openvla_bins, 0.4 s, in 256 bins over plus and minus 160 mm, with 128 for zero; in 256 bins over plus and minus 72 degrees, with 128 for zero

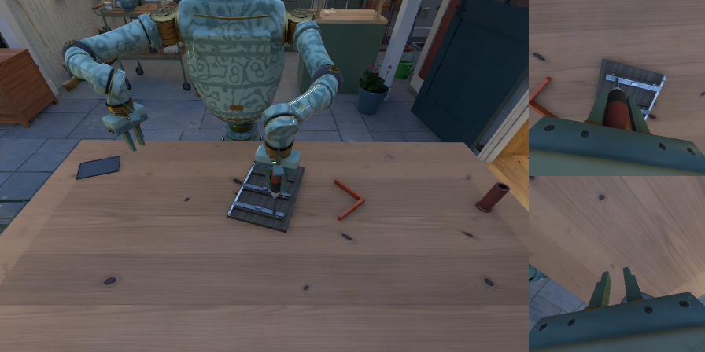R -411 -102 833, -1 72 70, -51 59 -62, 24. L 33 26 744, -2 72 69, -96 -20 18, 32. Base. Camera 690, 1 -72 -69

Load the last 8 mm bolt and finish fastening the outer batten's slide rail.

128 128 128 128 128 128 55 128 129 130 128 128 128 50 128 128 128
